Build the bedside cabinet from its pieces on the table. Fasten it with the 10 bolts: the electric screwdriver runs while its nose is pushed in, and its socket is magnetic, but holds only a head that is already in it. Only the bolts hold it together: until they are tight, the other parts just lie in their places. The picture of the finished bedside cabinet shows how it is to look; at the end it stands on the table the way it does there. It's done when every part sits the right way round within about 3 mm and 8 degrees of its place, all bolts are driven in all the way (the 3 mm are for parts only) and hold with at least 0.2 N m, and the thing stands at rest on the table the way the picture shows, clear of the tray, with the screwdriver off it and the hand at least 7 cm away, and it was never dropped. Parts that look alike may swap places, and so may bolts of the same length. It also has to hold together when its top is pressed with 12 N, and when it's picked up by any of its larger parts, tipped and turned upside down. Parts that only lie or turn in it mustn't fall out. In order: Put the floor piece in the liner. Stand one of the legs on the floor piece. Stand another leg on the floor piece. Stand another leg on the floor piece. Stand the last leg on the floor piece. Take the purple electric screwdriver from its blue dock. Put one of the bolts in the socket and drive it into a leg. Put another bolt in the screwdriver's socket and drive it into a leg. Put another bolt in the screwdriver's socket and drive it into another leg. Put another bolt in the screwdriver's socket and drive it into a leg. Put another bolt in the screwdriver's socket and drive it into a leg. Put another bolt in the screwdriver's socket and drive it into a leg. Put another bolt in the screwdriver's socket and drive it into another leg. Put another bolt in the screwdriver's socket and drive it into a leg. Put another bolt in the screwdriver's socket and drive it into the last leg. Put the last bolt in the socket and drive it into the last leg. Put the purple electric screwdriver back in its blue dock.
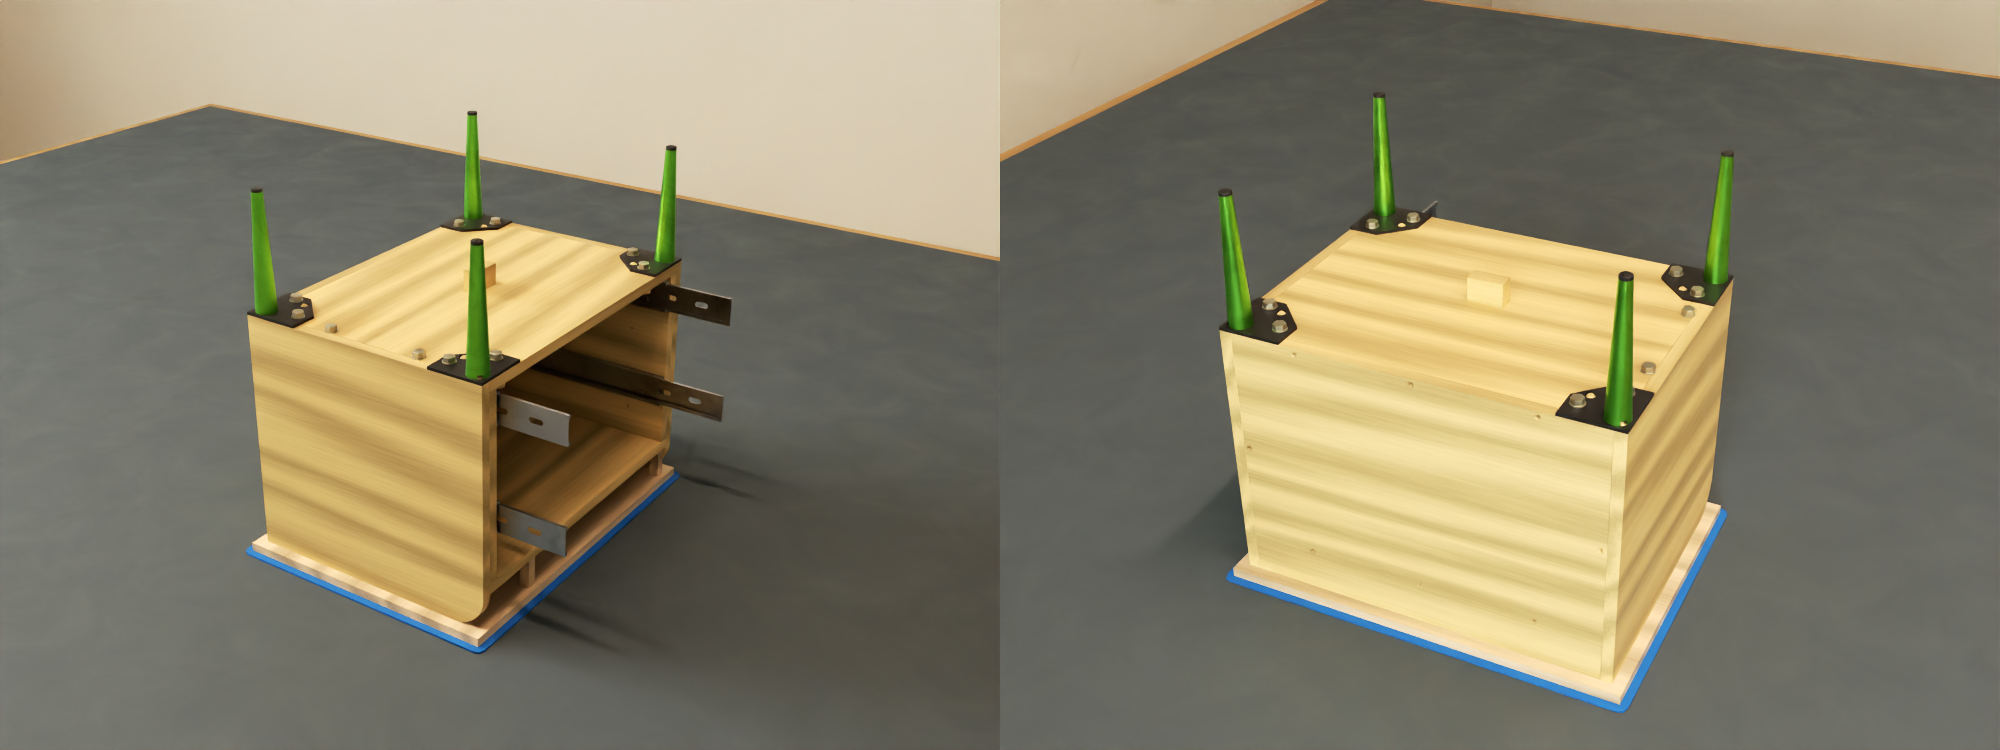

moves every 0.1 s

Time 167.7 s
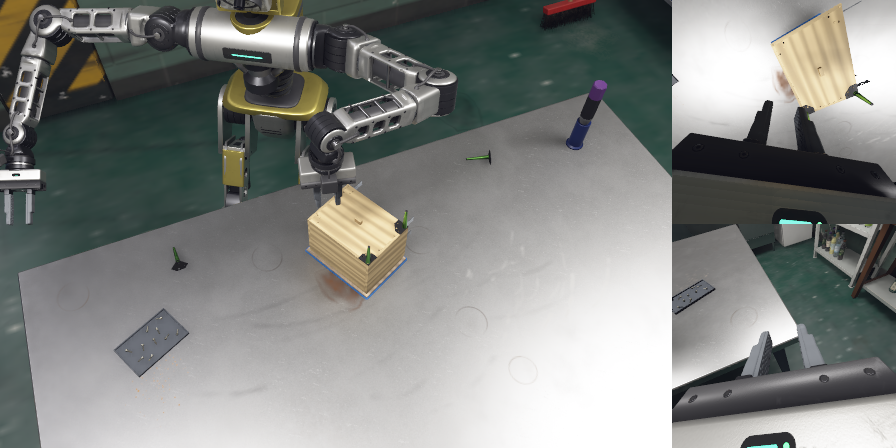C556 R303815473501548412401491494034e322754577 L492772450500600500599500510030e552732493

R499507506503500501500 L496499499 B492500420
R500507505 B492501420
R501501502 L501500500 B493501422
R501497497499500500500 L503500500 B494501424
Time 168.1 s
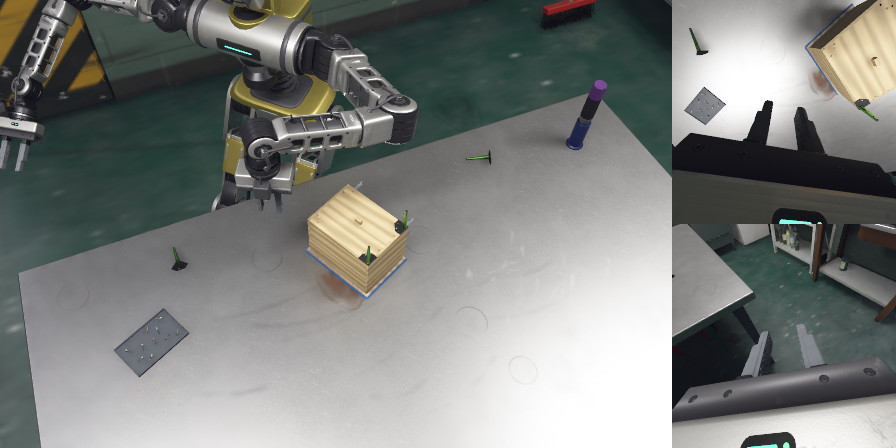C556 R285816517480550416402491518034e328753612 L461771448500600500599500485030e530732474

R500496493498500500500 L503500500 B494500427
R501501494498500499500 L505500501500499500500 B494500431
R505515499501500497500 L507500501500498500500 B494500437
R509522499500503491500 L509500499500498500500 B494500442
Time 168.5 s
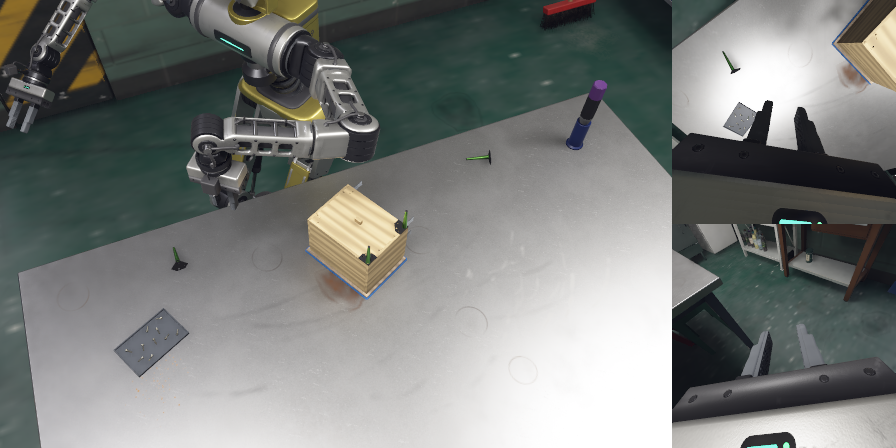C556 R280820554464550421408495538034e340755640 L439771451501600500594499467030e510732462

R507512492498502492500 L510500498500498500500 B495500447
R504502486499499498500 L511500498500498500500 B496500454
R502499483500498500500 L512500497500497500500 B496501461
R502500481500497500500e494504491 L513500497500497500500 B497501469
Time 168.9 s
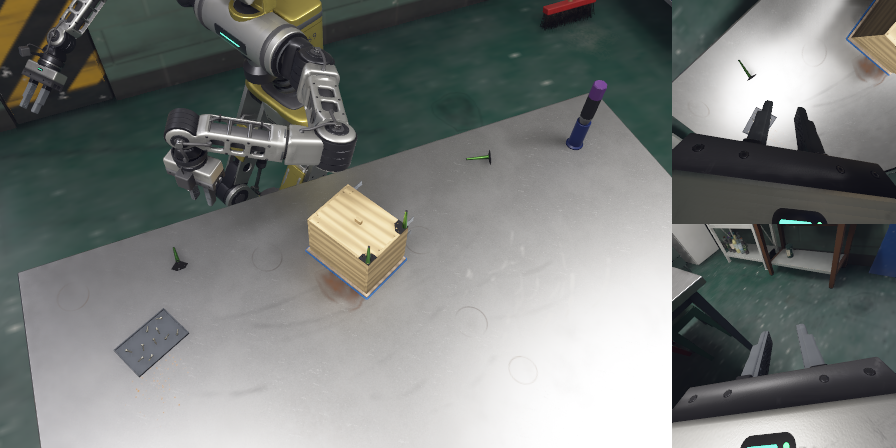C556 R281822573457550425413500550034e351759655 L428771454501600500591499458030e498733457

R501500481500497500500 L515500497500497500500 B498500477
R500499479500497500500 L514501497500496500500 B499499485
R501501479501496500500 L514500498500496500500 B499500493
R501500478500496500500 L516500497500497500500 B496500501
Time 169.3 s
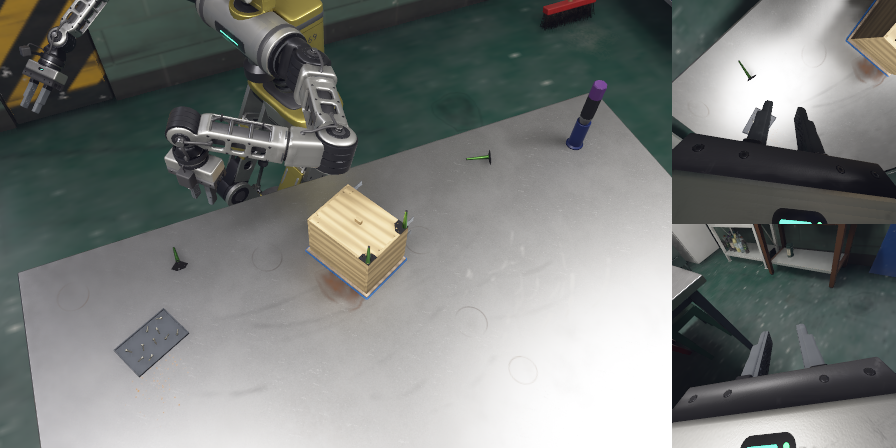C556 R281822571458550424412500548034e352761656 L430771454500600500591499459030e499734456

R501499478500497500500 L517500496500497500500 B488500511
R502499476500496500500 L518499497500496500500 B477500521
R504499474500496500500 L520499498500495500500 B466499530
R506499475500496500500 L520500498500496500500 B457498538
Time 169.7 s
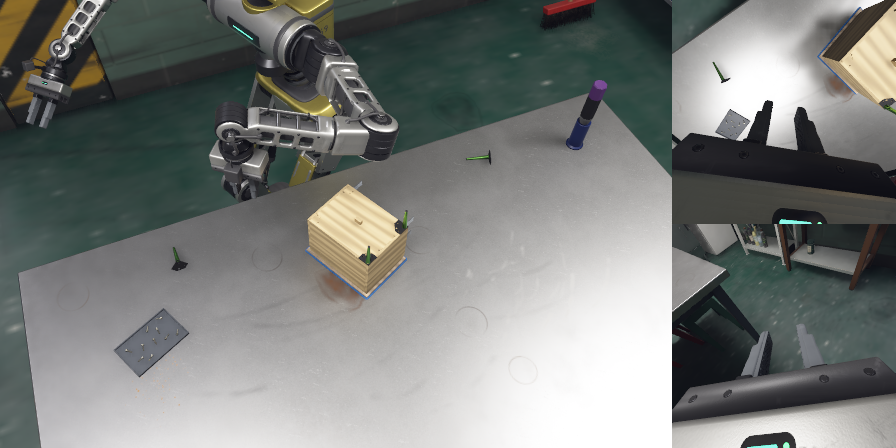C556 R292822555469551420407500536034e351764650 L456772460501600500596499472030e520737467

R505499478500496501500 L518499499500496500500 B449498545
R506500480500497501500 L516499499500497500500 B443498551
R507499482500497500500 L515500500500497500500 B439497555
R505499487 L511500501 B436496557
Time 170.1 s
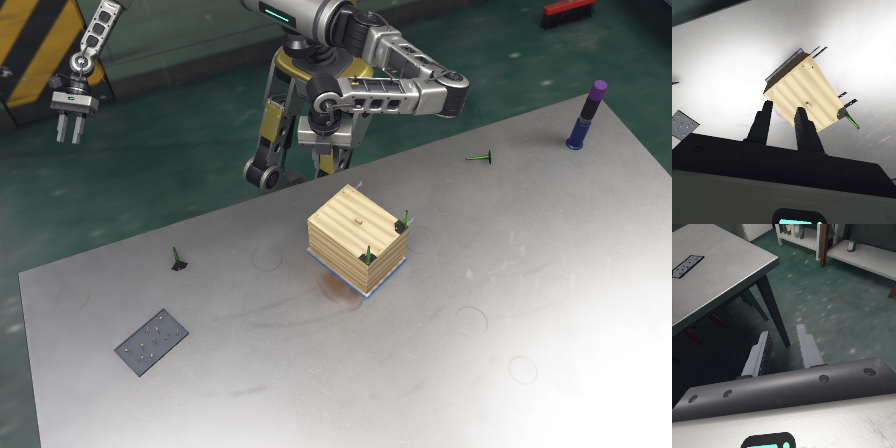C556 R320822539486551415401500516034e357765645 L500772480500600500600500493030e559739499

R503500492500499500500 L506499501500499500500 B435496558
R502500496 L504499501500499500500 B437497557
R501500499 L501500500 B440497554
R498501503 L496501499 B445497550
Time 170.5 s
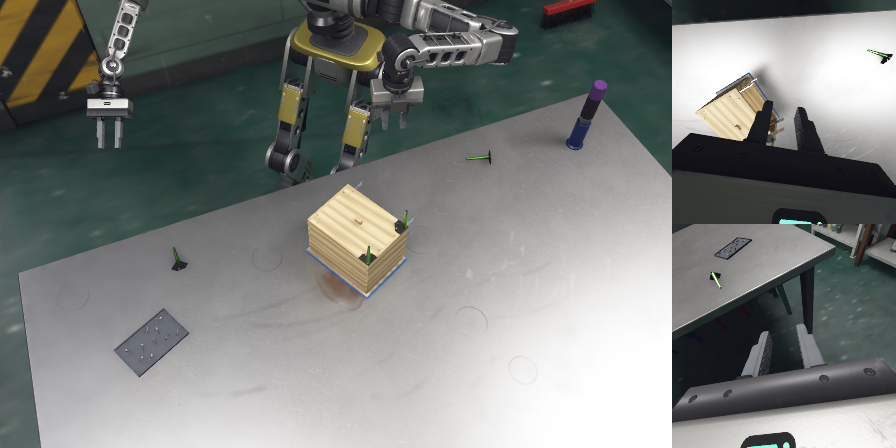C556 R349822535502551414400500498034e366765645 L537771510500600500599500511030e592739540

R494501508500501500500 L492500499500502500500 B451498544
R491500511500502500500 L489500497 B460499537
R489500514500503500500 L487501495500503499500 B469499528
R486502516500503500500 L485501494500504499500 B479499519
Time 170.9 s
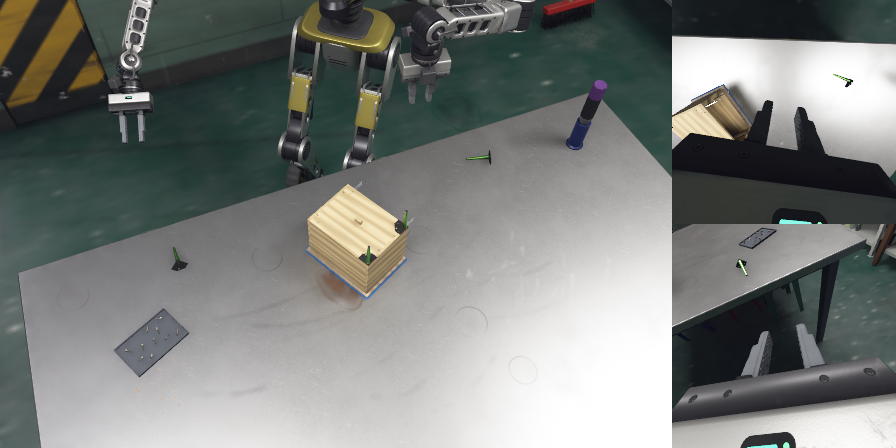C556 R362821541508550414400499491034e372764651 L551772529501600500598499518030e606738567

R484501518500504499500 L483500493500504500500 B489500510
R486501517500504499500 L484500493500503500500e490492491 B501500508
B513500517
R505501492500498500500 L505500501500499500500 B525501534
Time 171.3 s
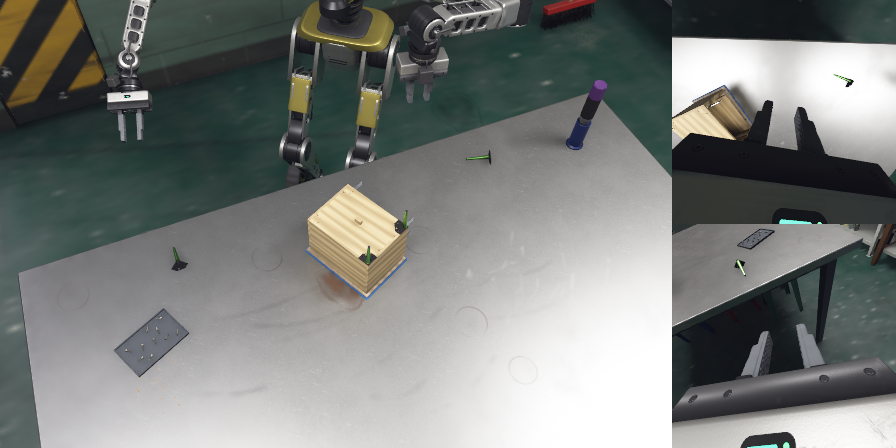C556 R361822538509550414401500490034e372764652 L550771528501600500598499519030e606736568

R517500477500495500500 L517501506500496501500 B534502550
R523501472501494501500 L523501509500494501500 B540502560
R521501478501495501500 L519501511501495500500 B543503564
R513500487500497500500 L511500508501497500500 B543503563
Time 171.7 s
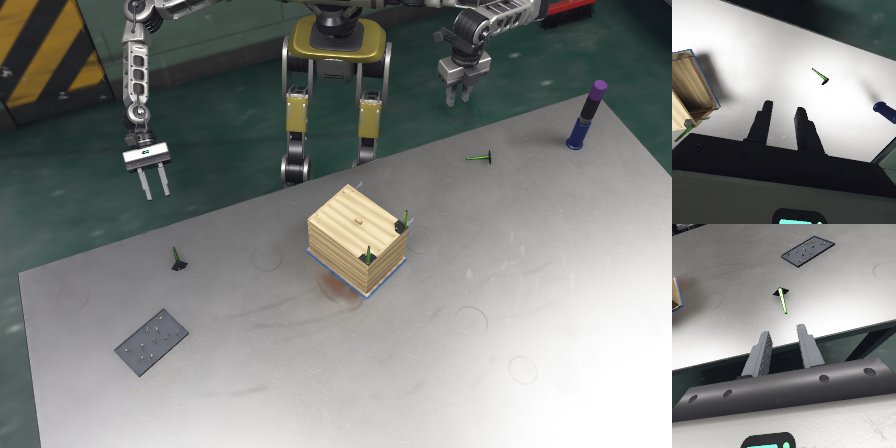C556 R390822487531551419407500464034e371766604 L575771526500600500590500543030e618739577

L504500503 B539502557
R495499504500501500500 L497500498500501500500 B531501546
R483499512500504500500 L490499492500503499500 B521501531
R474499519500506500500 L484499487500505499500 B509501514
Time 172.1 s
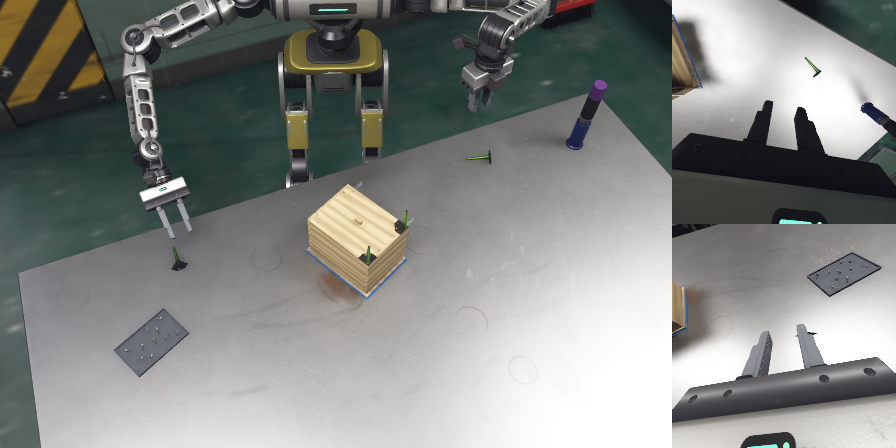C556 R404822464538551423410500456034e375765572 L585772521501600500585499552030e623738579

R470499522500506500500 L481499483500506500500
R472499520499505500500 L482499485499505500500
R482500512499503500500 L487500490499503500500
R492501505 L494501495500502500500
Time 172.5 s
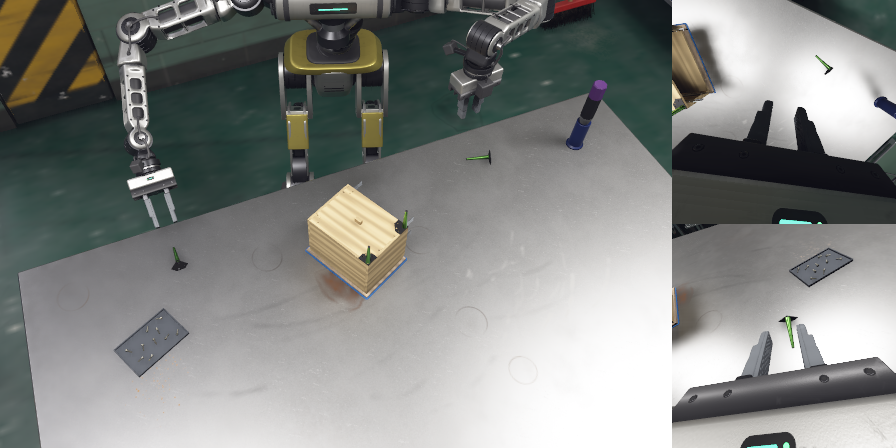C556 R394822472533550420408499462034e372763581 L578771516501600500589499546030e620736572

hold
hold
hold
R500500500 L500500499
hold
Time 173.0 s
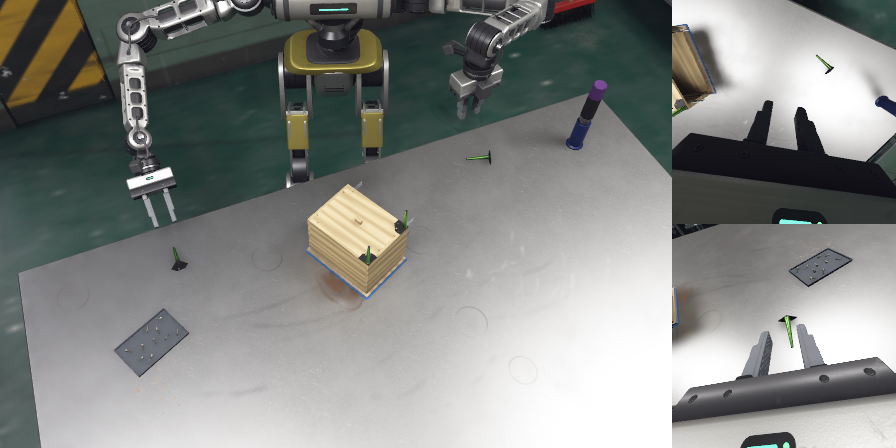C556 R394822472533550420408499461034e372763581 L578771516501600500589499546030e620736571

L500500500
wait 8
R500506498
R500514497500501500500
R499519497
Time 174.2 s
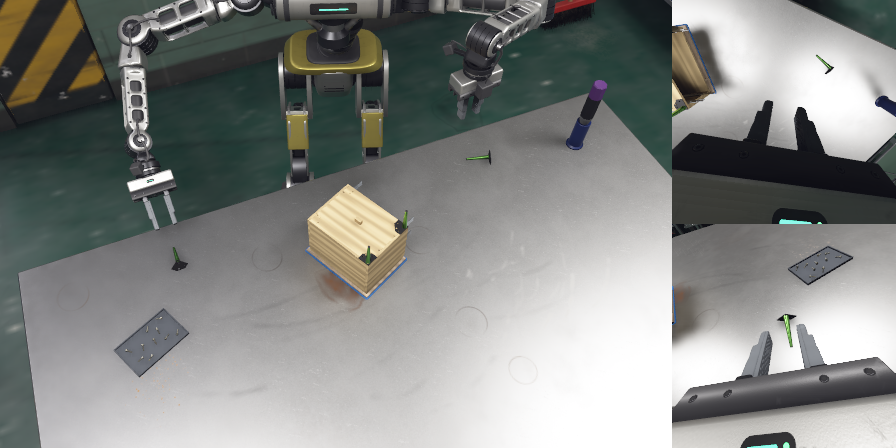C556 R394825472533550420407499462034e372765580 L578772516501600500589499546030e620736571

R499520499
R500516500
R500509500
R500504500
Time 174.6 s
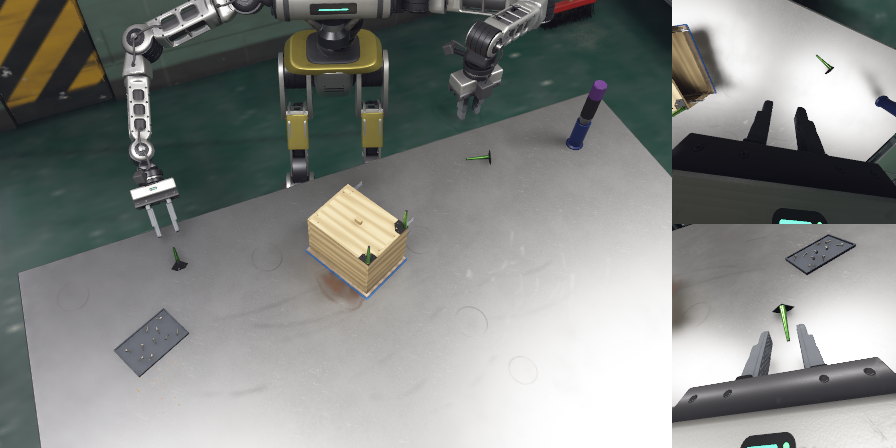C556 R394831471533550420407500462034e374770579 L578771516501600500589499546030e620736571

hold
R500500500
hold
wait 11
R500501499
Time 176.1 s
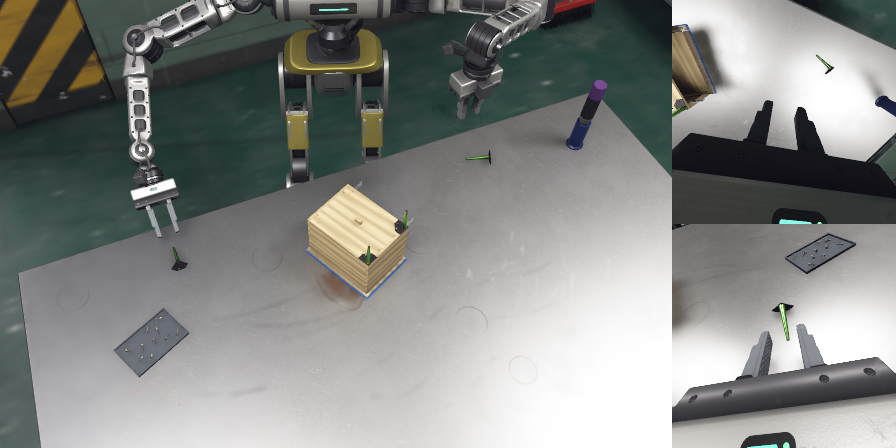C556 R393832471532550420407499462034e374770579 L578772516501600500589499546030e620736571

R503506493
R506511487
R507513485
R506513485500499500500
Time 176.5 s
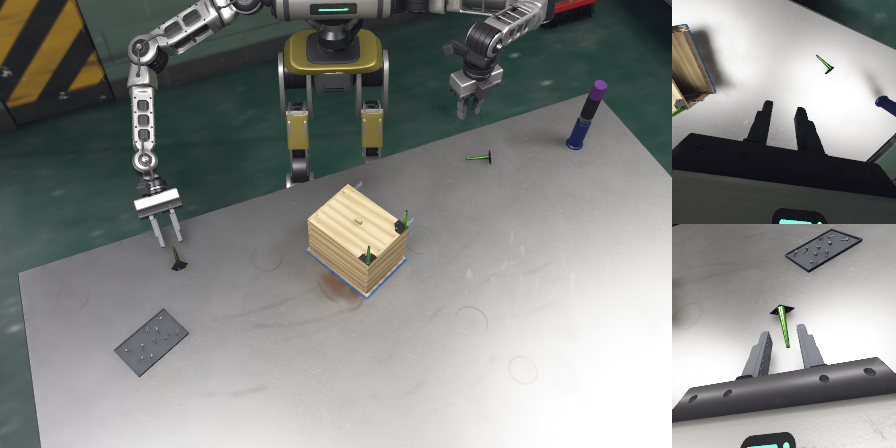C556 R396836466533550420408499462034e377775574 L578772516501600500589499546030e620736571

R505511487
R504509490
R504507492
R504505492
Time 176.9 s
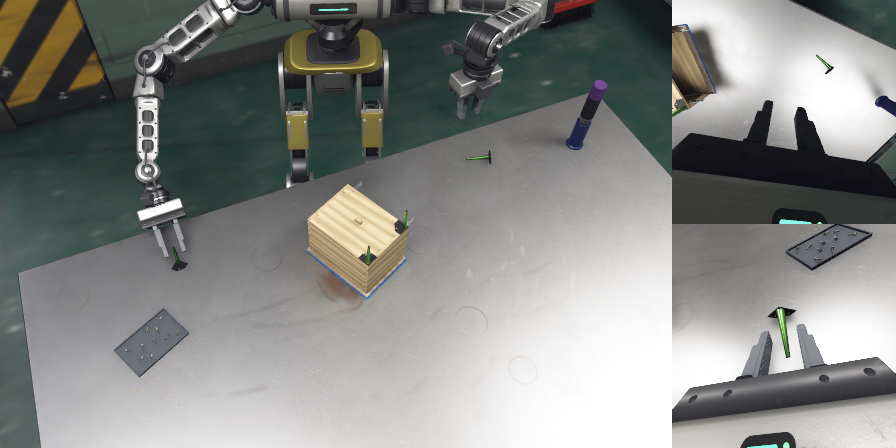C556 R398840461533550420408499461034e381779569 L578771516501600500589499546030e620736571

R502503495
hold
hold
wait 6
R500500500500500500466
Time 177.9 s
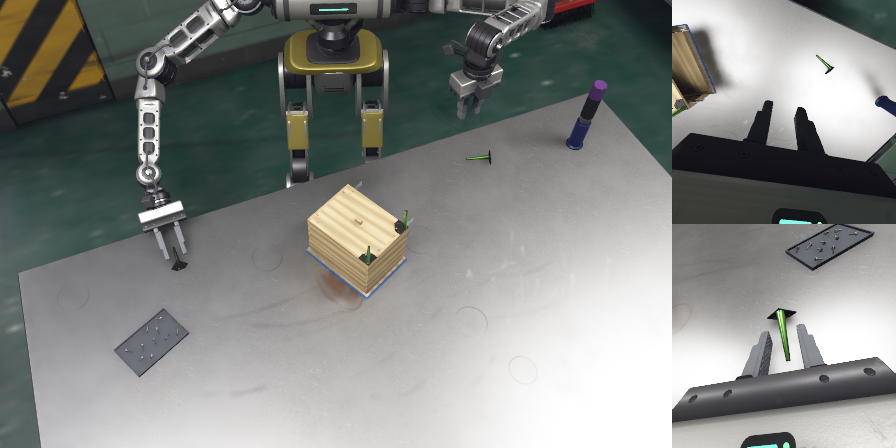C556 R398841460533550420408499461034e382780568 L578772516501600500589499546030e620736571

hold
hold
hold
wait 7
R500499500
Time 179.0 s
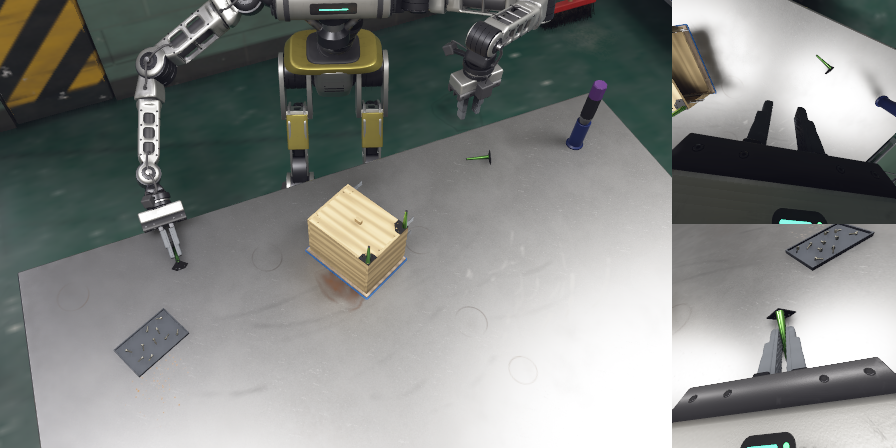C556 R398841460533550420408499461008e382780568 L578772516501600500589499546030e620736571

R500490500
R500478500
R505471501500497504500
R511470503499494508500
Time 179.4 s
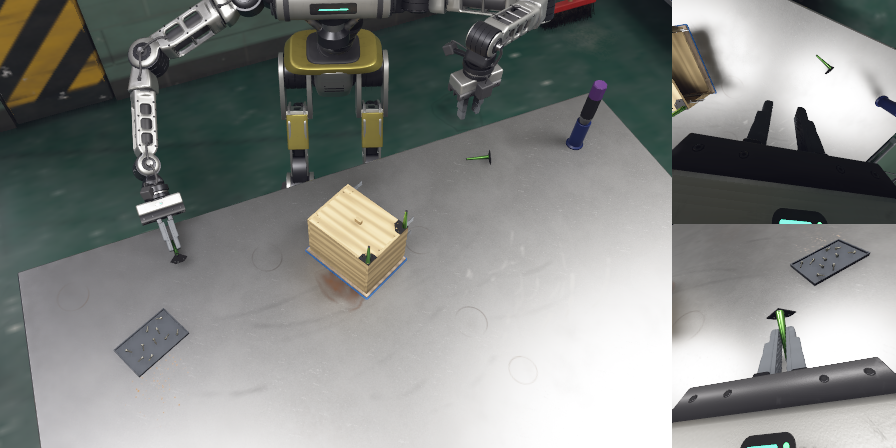C556 R399832461533551421409497460008e379773569 L578771516501600500589499546030e620736571

R516471504497492511500
R520472505497490513500
R521473506497489514500
R521474506497489514500
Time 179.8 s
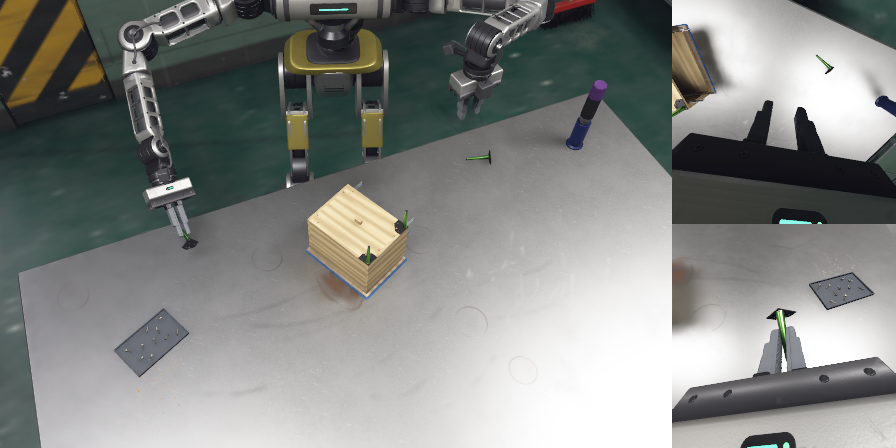C556 R408819463534555424419475446008e375760569 L578772516501600500589499546030e620736571

R522476506497489514500e499469496
R523477506497489514500 Le500500500
R524478507497489514500
R523480507497490514500
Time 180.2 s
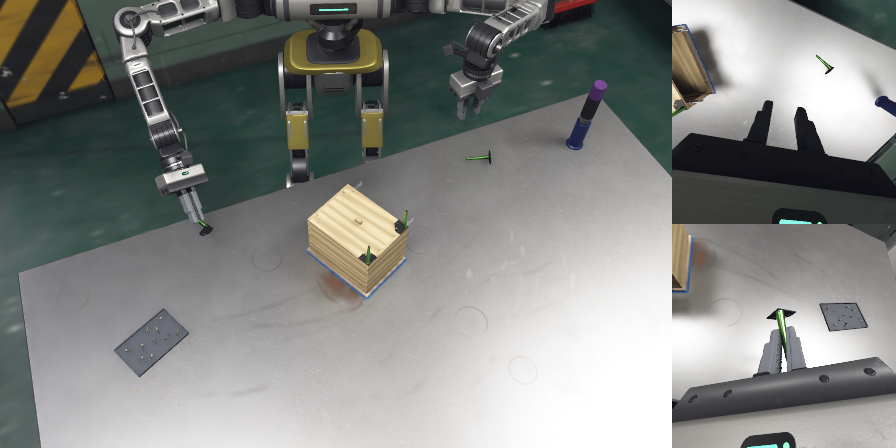C556 R418808466534558427437457436008e375749568 L578772516501600500589499546030e620736571

R523479507497490514500
R524482507497489515500
R524483506497489515500
R525484507497489514500
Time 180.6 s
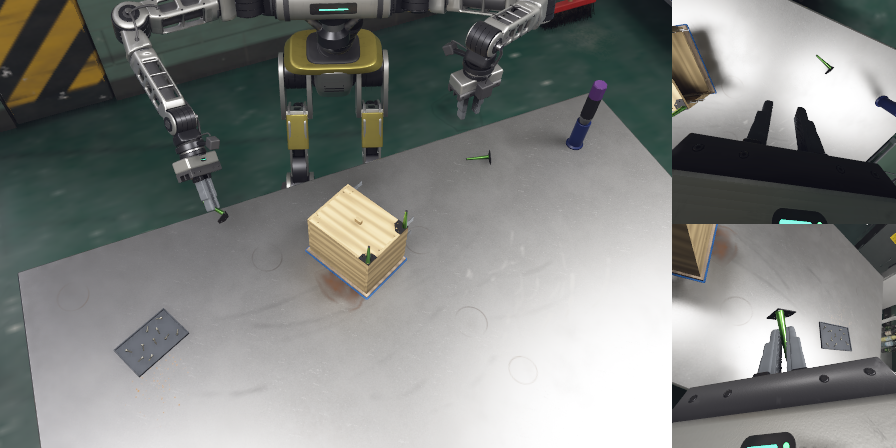C556 R428800469532563429459442430008e375745567 L578771516501600500589499546030e620736571

R525486508497489514500
R525487507496490514500
R526488507496490514500e507489489
R526488507497489514500
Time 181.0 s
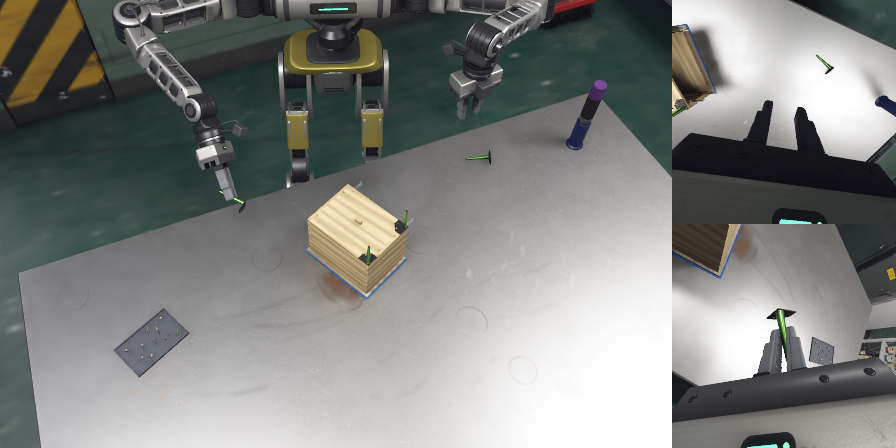C556 R440794472530566431485432429008e377742564 L578771516501600500589499546030e620735571

R526490507497489514500
R526492508497489514500
R525492507497490514500
R525493507497490514500
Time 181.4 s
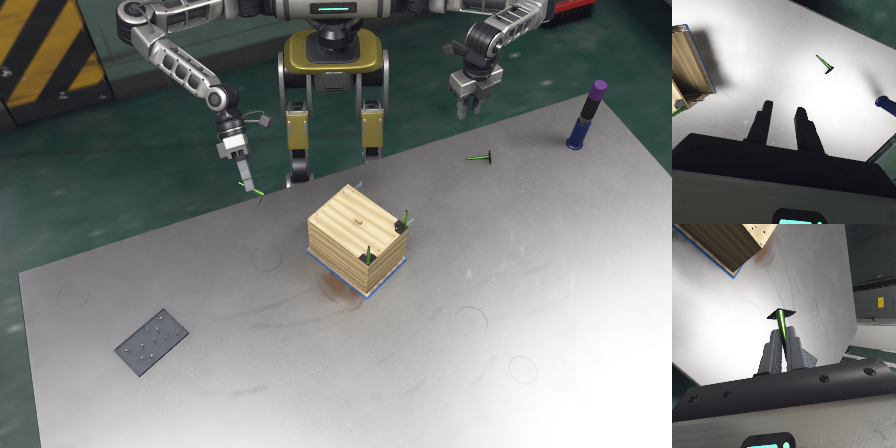C556 R451791475526569432512428432008e382737558 L578772516501600500589499546030e620735571

R526493507497489514500e516485484
R526494507497489514500
R526496508497490514500
R526496507497490514500
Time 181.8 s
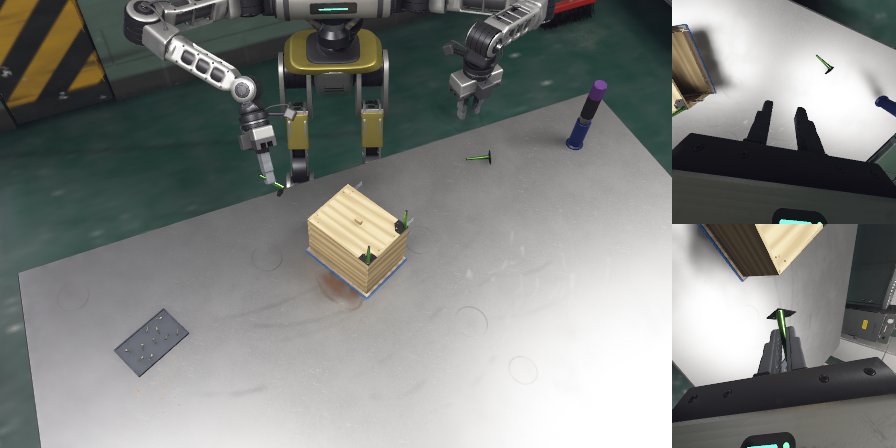C556 R463788478521571433539431439008e389731551 L578772516501600500589499546030e620735571

R526496506497489514500
R525497507497489514500
R525498507496489514500e526485486
R525499506496489514500
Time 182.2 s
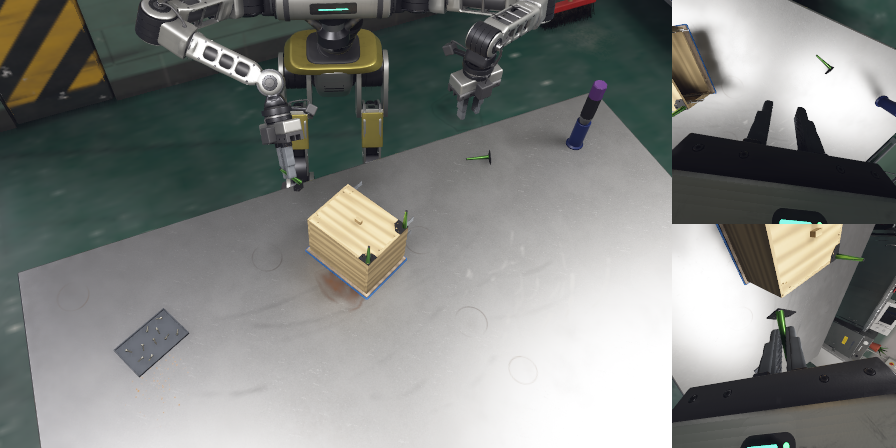C556 R474787481517571432563439451008e400725544 L578772516501600500589499546030e620736571

R524500506497490515500
R524500506497490515500
R524500507497489514500
R523500506497489514500
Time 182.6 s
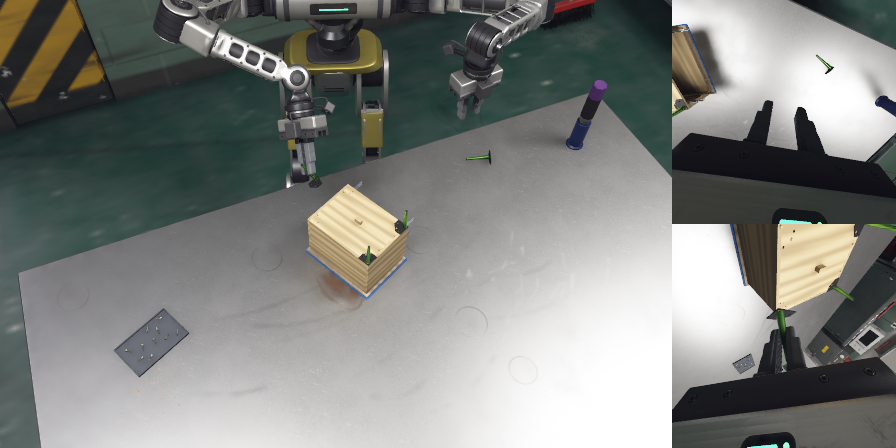C556 R485787484512572431582454466008e412720538 L578771516501600500589499546030e620736571

R522500505497490514500
R522501505497490514500
R522502505496489514500
R521502505496489514500
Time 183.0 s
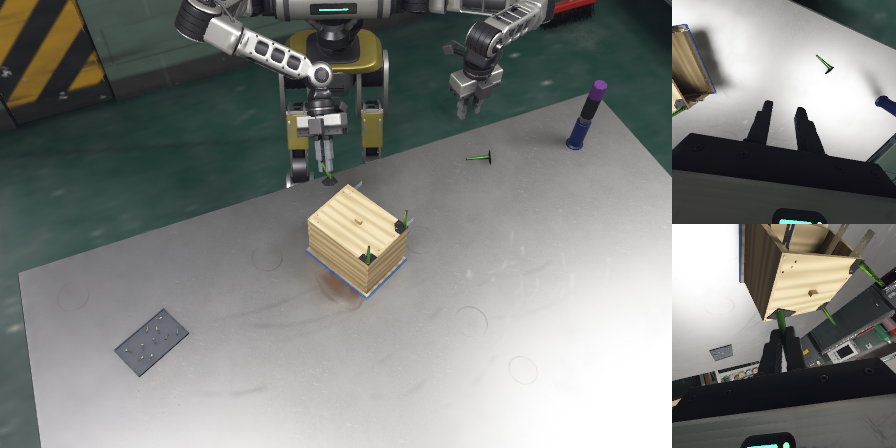C556 R494787486508571430593470480008e425717535 L578771516501600500589499546030e620736571

R520503506497490514500e531492498
R520504505497490514500
R520506505497489514500
R519510505497490513500
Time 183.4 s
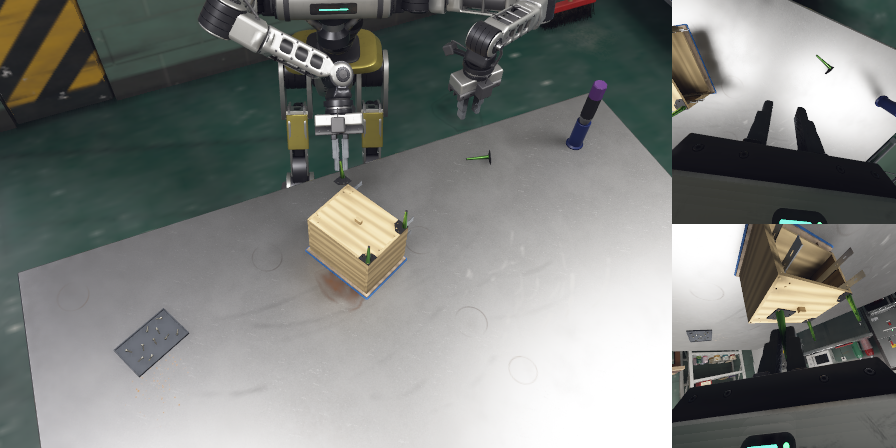C556 R504790488504568427600493499008e439714534 L578771516501600500589499546030e620736571

R513516504498493510500
R507520502499496505500
R502516501
R501508500
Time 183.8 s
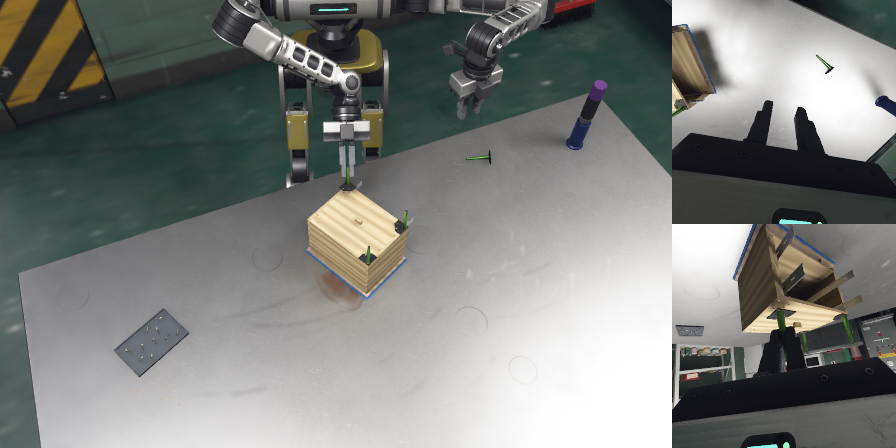C556 R506797489503567426600500504008e446718532 L578772516501600500589499546030e620736571

R501503500500500500500
hold
hold
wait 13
R500502500
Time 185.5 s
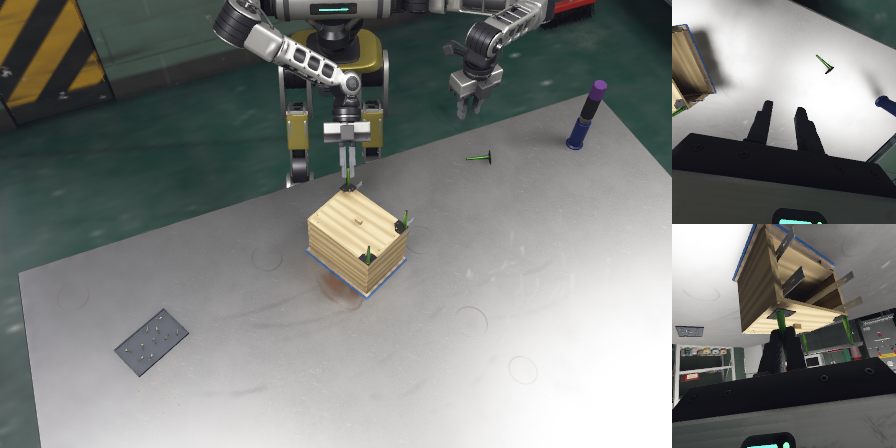C556 R507797489503567426600500504008e447718532 L578772516501600500589499546030e620736571

R500505500500499500500
R500506500
R500505500
R500504500
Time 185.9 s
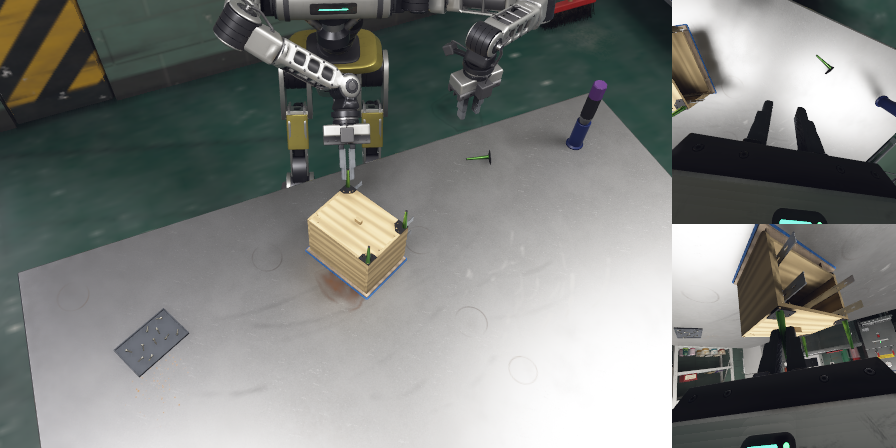C556 R507799489503567426600500505008e447720532 L578772516501600500589499546030e620736571

R500503500
hold
R500502500
hold
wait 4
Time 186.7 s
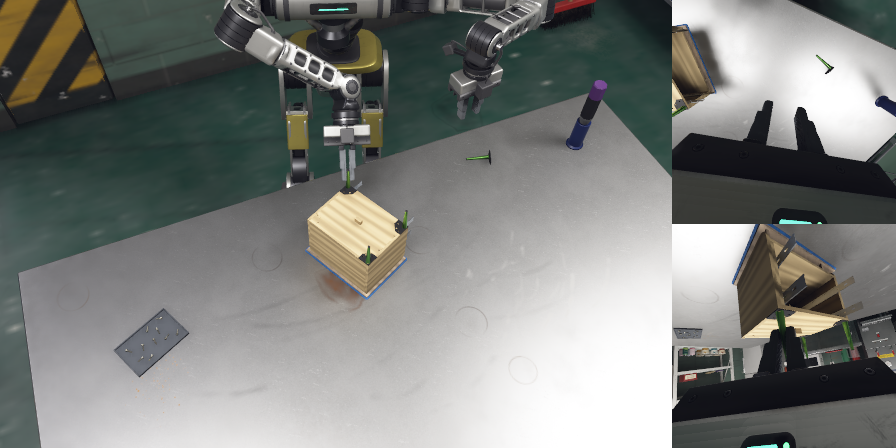C556 R507800489503567426600501505008e447720531 L578771516501600500589499546030e620736571

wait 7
R500501500501500500518
hold
hold
R500500500
hold
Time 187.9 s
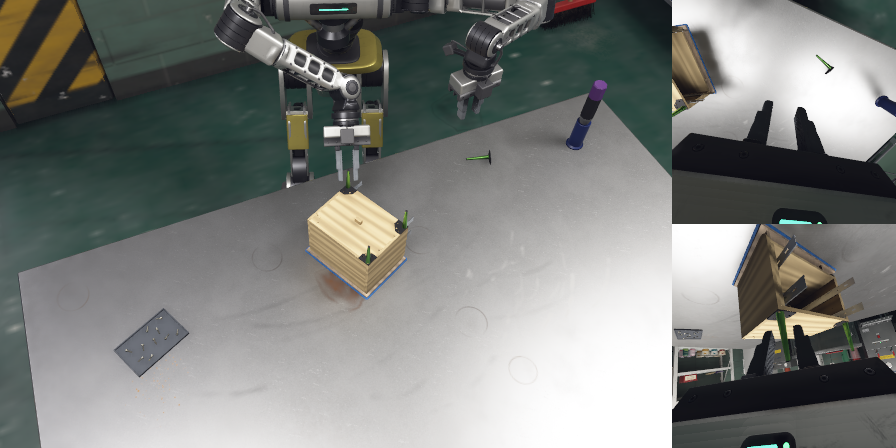C556 R507800489503567426600500505026e447720531 L578771516501600500589499546030e620736571

R500496504
R499490510
R499486513
R499485514
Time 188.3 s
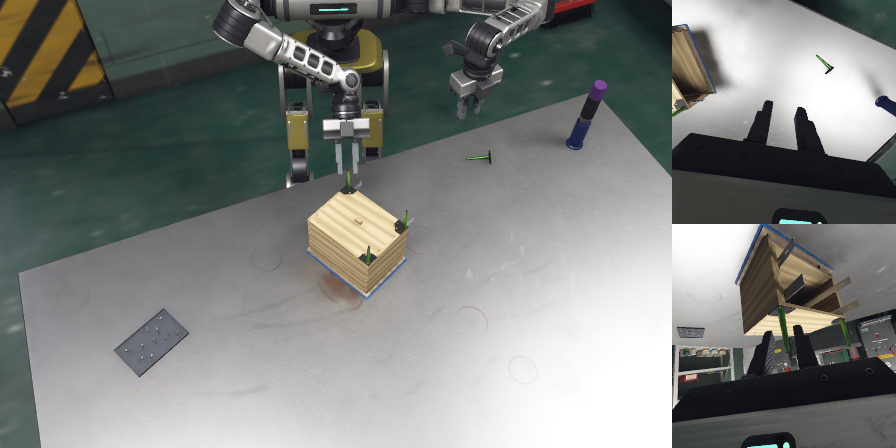C556 R506796492503567426600500505026e446717533 L578771516501600500589499546030e620736571

R499485515
R499486514
R500490510
R500494506
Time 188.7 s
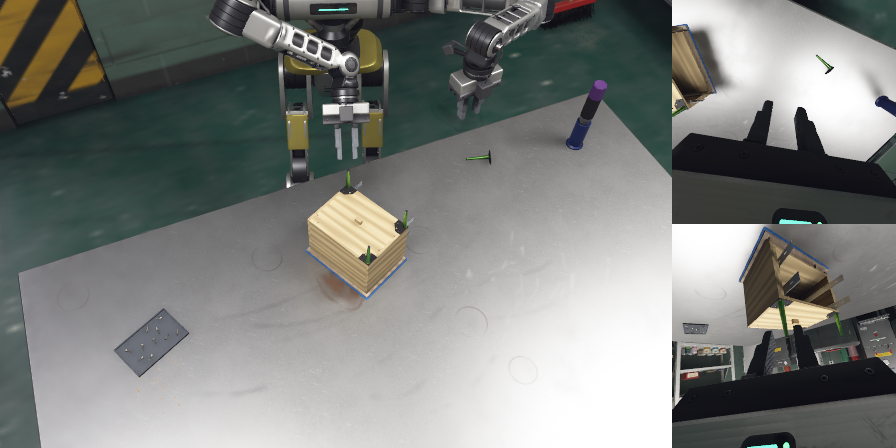C556 R506791498504567426600500505026e445713535 L578771516501600500589499546030e620736571

hold
hold
hold
hold
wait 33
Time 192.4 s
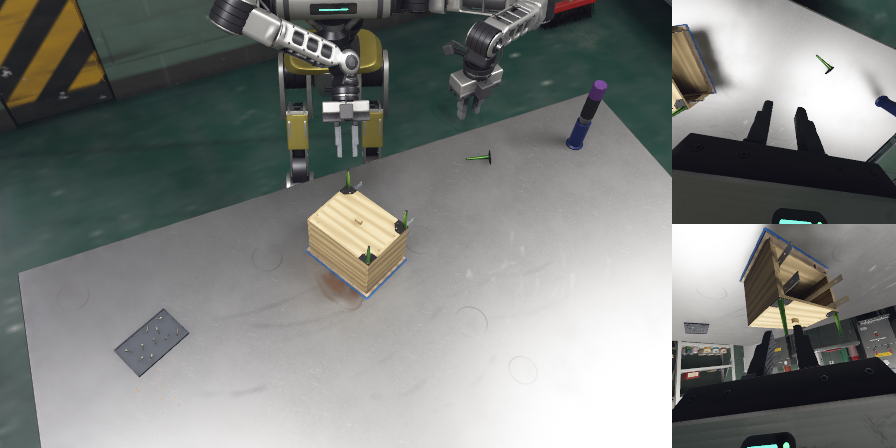C556 R506790499503567426600500505026e445712535 L578772516501600500589499546030e620736571

R501501501500501499500
R503503502503504494500
R505506503507507490500
R506508503508509488500
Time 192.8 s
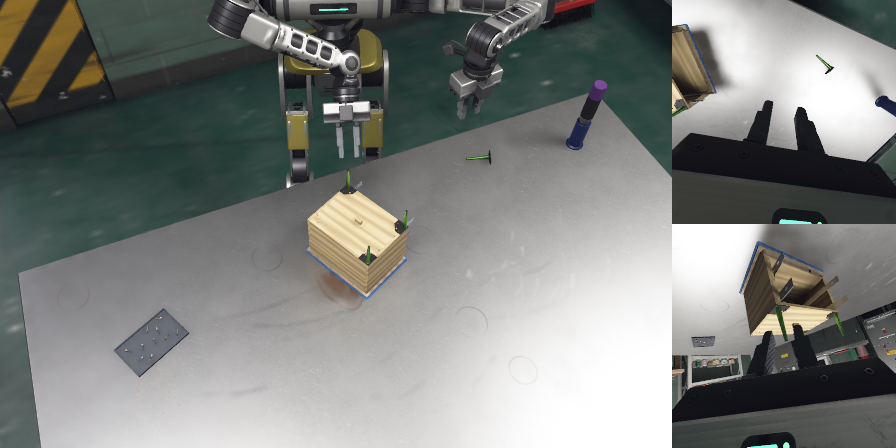C556 R508792500505572431599490497026e444714534 L578771516501600500589499546030e620736571

R507508504508509487500
R508509504509509487500e496509496
R508508504509510488508
R508508504508510488500
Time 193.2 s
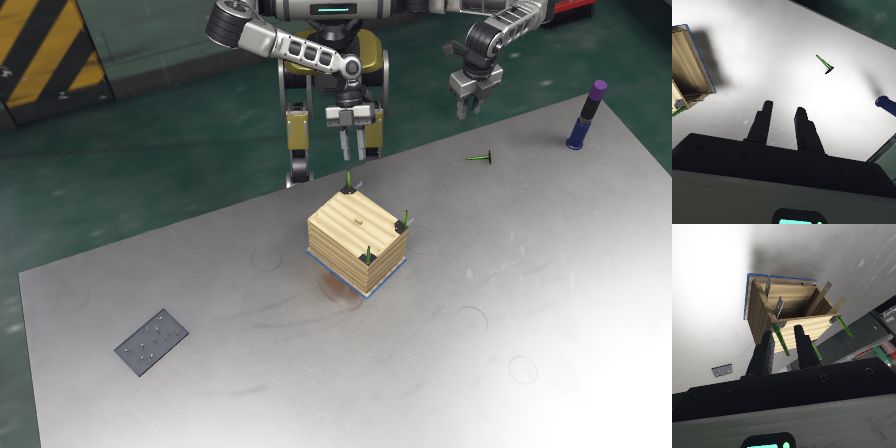C556 R511796502510579439594472479034e442719532 L578772516501600500589499546030e620736571

R508509504508509487500
R508509505509509487500
R509509504509510487500
R509509504508510487500
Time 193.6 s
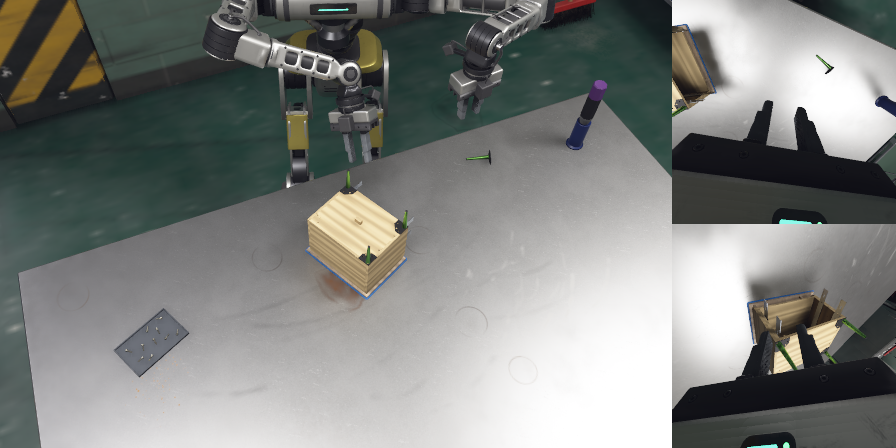C556 R515799503517583447584460464034e439725529 L578771516501600500589499546030e620736571

R510509504508509487500
R509509504509509488500
R509509504509509488500
R510509504508510487500
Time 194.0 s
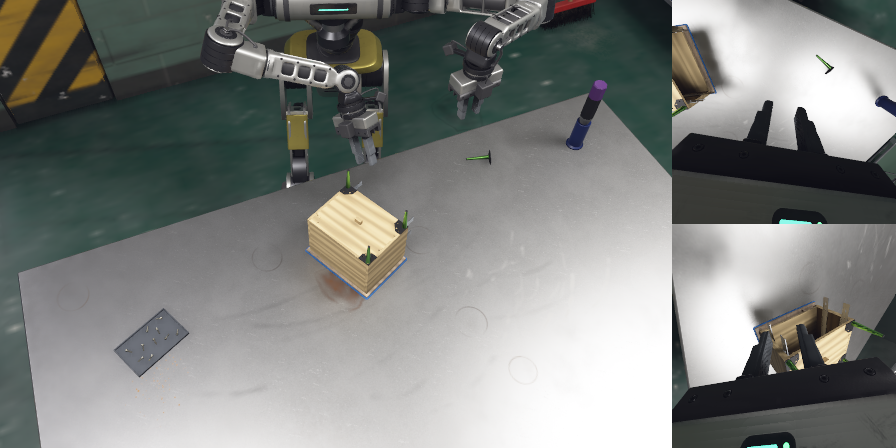C556 R519804505527585456566450444034e437732528 L578771516501600500589499546030e620736571

R510508504508510487500
R510508504508509487500
R510509504508509487500
R510509504509510487500
